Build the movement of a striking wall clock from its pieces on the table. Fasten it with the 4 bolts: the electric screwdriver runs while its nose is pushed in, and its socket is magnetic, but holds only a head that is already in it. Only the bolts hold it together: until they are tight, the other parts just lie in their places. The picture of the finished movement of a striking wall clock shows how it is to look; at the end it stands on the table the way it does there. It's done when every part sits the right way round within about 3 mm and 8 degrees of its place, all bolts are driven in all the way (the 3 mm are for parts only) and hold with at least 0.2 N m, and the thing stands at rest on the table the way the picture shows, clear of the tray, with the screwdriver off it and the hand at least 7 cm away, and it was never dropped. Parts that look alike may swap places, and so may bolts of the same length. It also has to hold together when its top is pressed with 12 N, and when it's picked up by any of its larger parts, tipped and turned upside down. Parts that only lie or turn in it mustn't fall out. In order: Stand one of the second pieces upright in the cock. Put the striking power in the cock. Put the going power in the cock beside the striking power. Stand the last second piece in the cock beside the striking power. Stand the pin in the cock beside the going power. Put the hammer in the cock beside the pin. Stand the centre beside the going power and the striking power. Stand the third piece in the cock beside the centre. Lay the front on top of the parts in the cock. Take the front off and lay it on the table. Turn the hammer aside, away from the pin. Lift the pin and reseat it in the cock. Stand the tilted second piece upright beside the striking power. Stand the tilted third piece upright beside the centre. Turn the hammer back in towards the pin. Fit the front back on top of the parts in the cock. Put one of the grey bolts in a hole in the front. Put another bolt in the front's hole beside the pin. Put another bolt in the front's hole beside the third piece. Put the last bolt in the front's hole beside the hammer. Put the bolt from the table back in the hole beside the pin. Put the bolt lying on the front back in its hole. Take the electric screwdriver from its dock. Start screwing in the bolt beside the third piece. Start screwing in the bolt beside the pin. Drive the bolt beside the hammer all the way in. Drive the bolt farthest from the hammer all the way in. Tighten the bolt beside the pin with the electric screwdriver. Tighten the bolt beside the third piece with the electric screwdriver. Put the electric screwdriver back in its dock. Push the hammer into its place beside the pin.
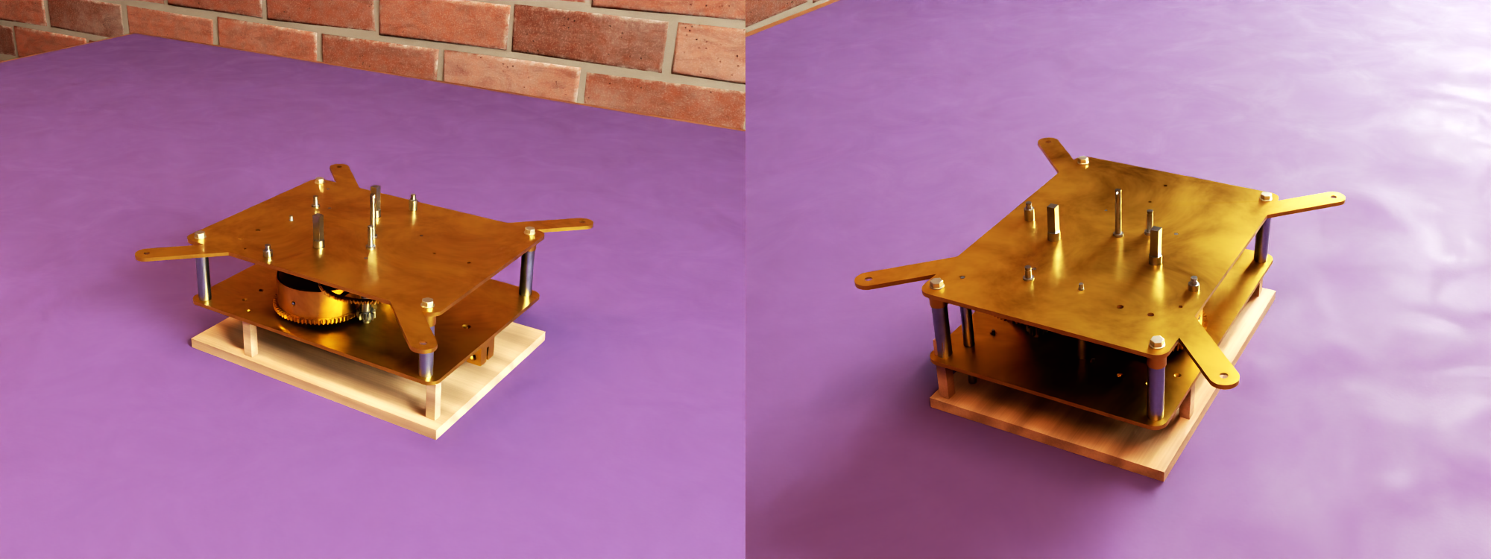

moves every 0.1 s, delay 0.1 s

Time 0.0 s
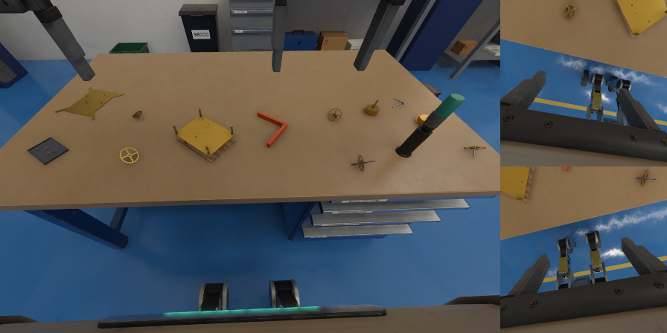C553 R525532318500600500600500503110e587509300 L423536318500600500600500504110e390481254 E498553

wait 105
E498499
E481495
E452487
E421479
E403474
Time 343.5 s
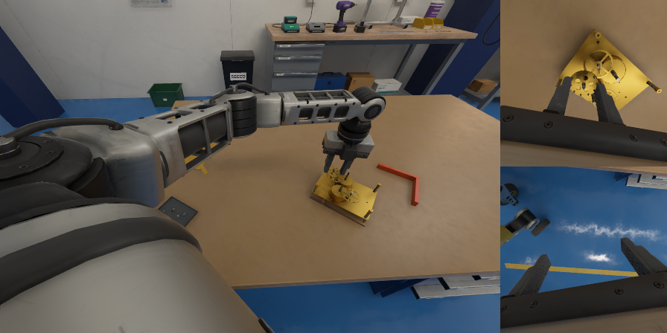C545 R620582248500600500593500536108e616526176 L564603346501600501598499480037e493546332 E542545

L500513498
L499516499500499500500
L500515500502499498500
L501509500504500495500
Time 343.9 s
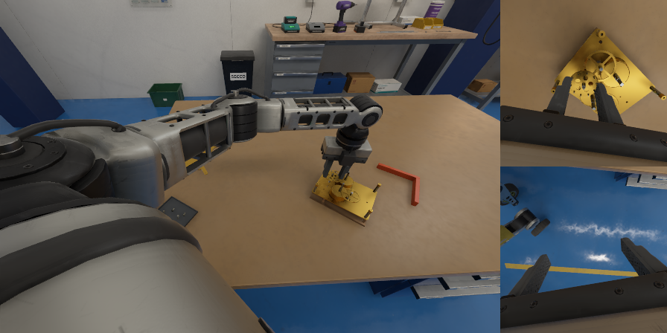C545 R620582248500600500593500536108e616526176 L564608346501600501599500485037e493549331 E542545

L500504499503500495500
hold
hold
hold
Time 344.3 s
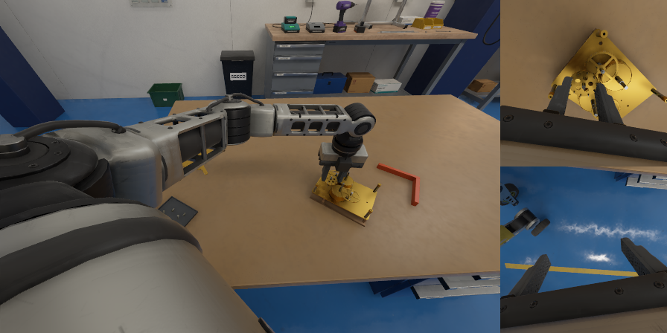C545 R620581248500600500593500536108e616526176 L564611345506600505599495485037e490551332 E542545

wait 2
L501500500
L501502501501500500500
L500504501
L500504500
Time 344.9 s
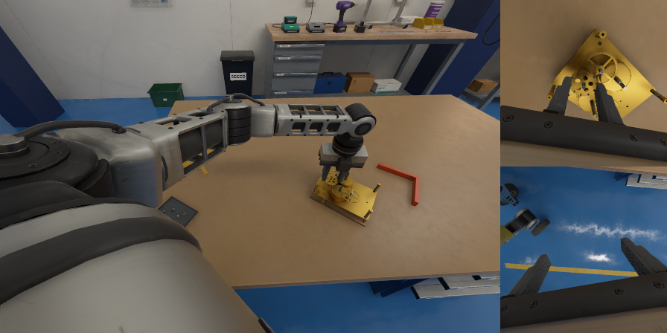C545 R620582248500600500593500536108e616526176 L564611346506600505599495485037e490551332 E542545

L500503500
hold
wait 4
L500500500499500501500
L501500501495500501500
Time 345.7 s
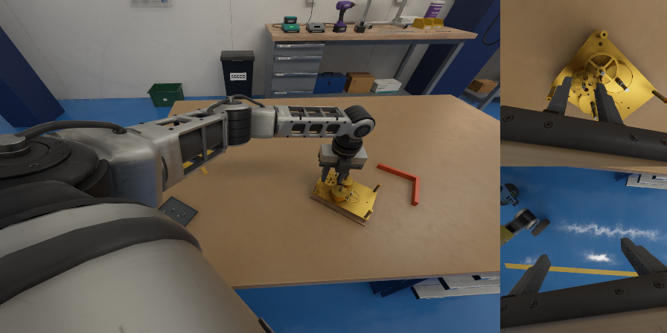C545 R620582248500600500593500536108e616526176 L564612346506600506599495485037e490551332 E542545

L501500501493501501500
L501500501495501500500
hold
L501500500500501500500
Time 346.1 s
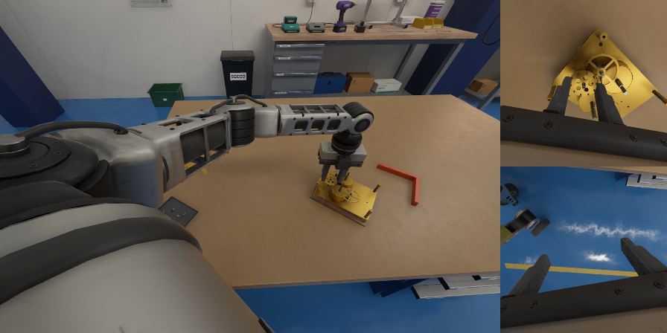C545 R620582248500600500593500536108e616526176 L565612346505600498599495485037e492551331 E542545

L501500500501502500500
L501500500500503499500
L501500500500503499500
hold
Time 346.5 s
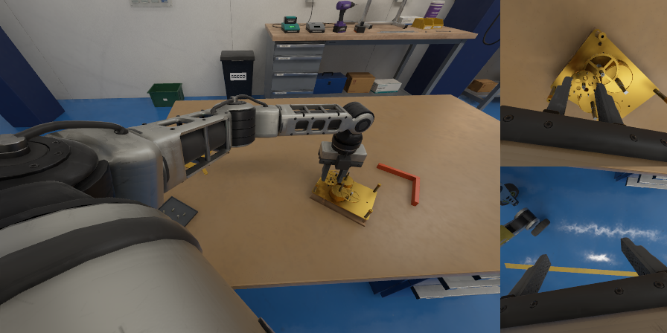C545 R620582248500600500593500536108e616526176 L565612346504600498598495482037e492551331 E542545

L501501499
hold
hold
hold
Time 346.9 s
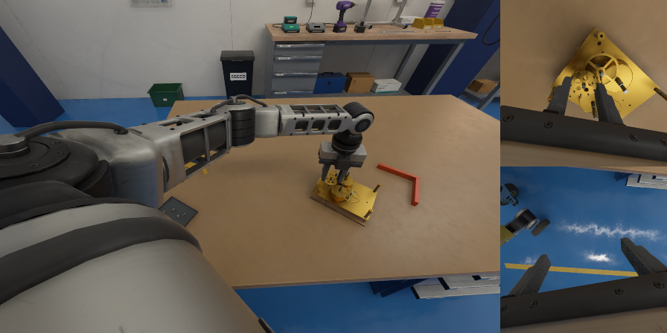C545 R620581248500600500593500536108e616526176 L565612346504600499598496481037e492551331 E542545

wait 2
L501501500500500499515
L501500500500500499505
hold
L500500500
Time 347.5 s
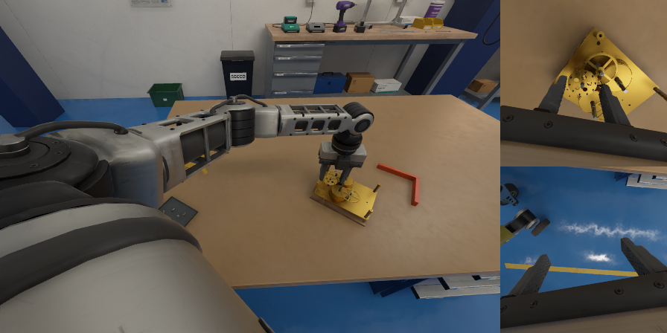C545 R620582248500600500593500536108e616526176 L565612346505600499598495481041e492551331 E542545

hold
hold
hold
hold
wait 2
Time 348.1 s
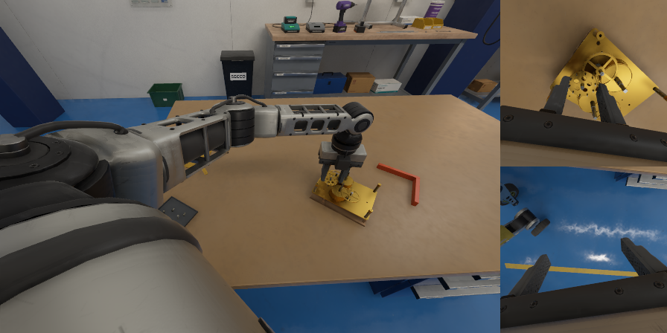C545 R620582248500600500593500536108e616526176 L565612346505600499598495481042e492551331 E542545

hold
hold
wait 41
L500500499
hold
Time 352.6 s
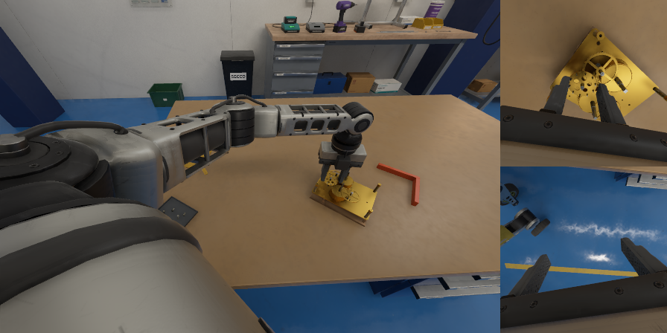C545 R620582248500600500593500536108e616526176 L565612346505600499598495481042e492551331 E542545

L500501499
hold
hold
hold
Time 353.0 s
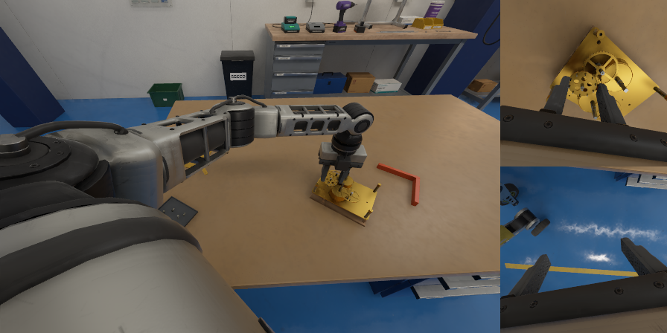C545 R620582248500600500593500536108e616526176 L565612346505600499598495481042e492552331 E542545

hold
L500500500499500500497
hold
L501500500500500500497
hold
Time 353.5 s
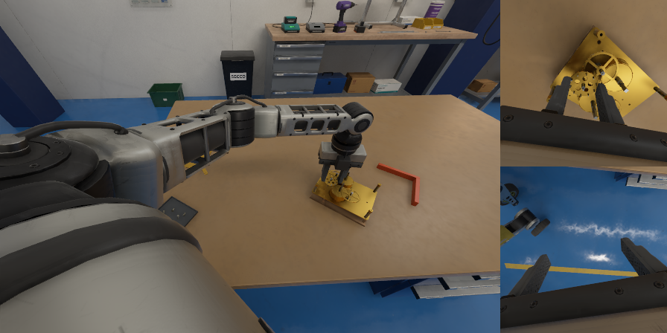C545 R620582248500600500593500536108e616526176 L565612346505600498598495481039e492551331 E542545

L501500499500500500497
hold
L500500499500500500497
hold
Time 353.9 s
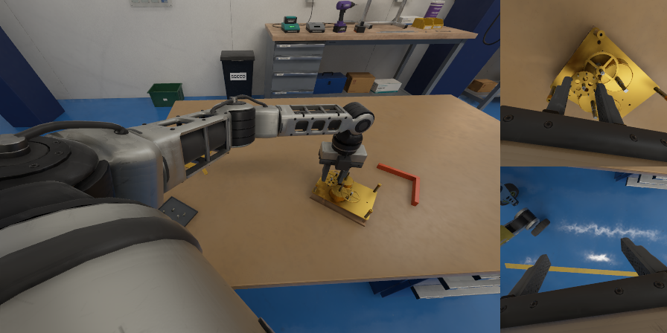C545 R620582248500600500593500536108e616526176 L565612346504600498598495481037e492551331 E542545

hold
hold
L501500500
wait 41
L500500500500500499490
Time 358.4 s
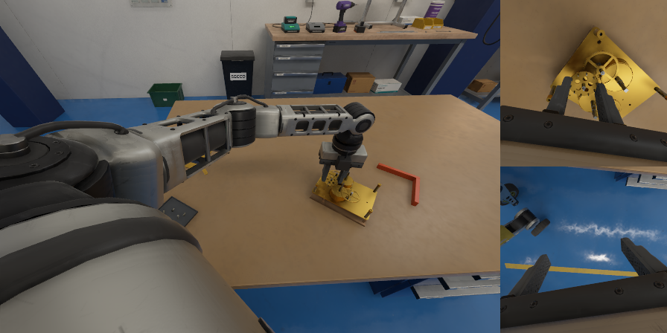C545 R620581248500600500593500536108e616526176 L565612346504600498598496481037e492551331 E542545

L500500500500500499490
L501500500500500499490
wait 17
L501500500499501500500
L501500500497502501500
